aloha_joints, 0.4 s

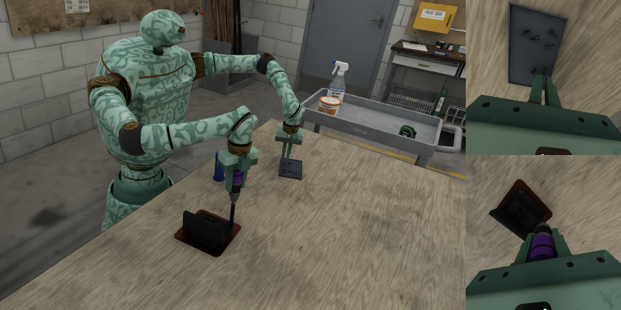R joints 99 31 -73 75 129 -130 -64, 616 -208 175, 1 0 -100, 45 89 0, 35. L joints 114 42 -122 86 122 -78 173, 578 285 41, 0 0 -100, -93 -36 0, 8. Torso joints 216. Base. Camera 1030 -970 784, -43 75 -50, 84 53 9
[1.986, 0.731, -2.121, 1.494, 2.130, -1.360, 3.015, 0.07, 1.734, 0.536, -1.267, 1.309, 2.244, -2.265, -1.116, 0.32, 0.216, 0.000, 0.000, 0.000]

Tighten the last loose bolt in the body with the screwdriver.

[1.985, 0.731, -2.121, 1.493, 2.130, -1.360, 3.015, 0.08, 1.854, 0.524, -1.307, 1.262, 2.387, -2.350, -1.065, 0.23, 0.217, 0.000, 0.000, 0.000]
